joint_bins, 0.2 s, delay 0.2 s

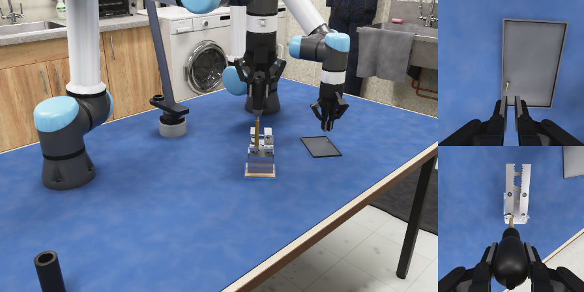R joints 32 7 93 99 88 -103, 438 -19 274, -4 3 -100, 71 71 -1, 35. L joints -8 -2 138 135 90 139, 432 337 68, 0 -1 -100, -54 -84 1, 10. Camera 1119 -760 592, -68 59 -44, 67 75 -1

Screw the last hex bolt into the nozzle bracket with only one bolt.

128 128 128 128 128 128 0 128 128 128 128 128 128 30
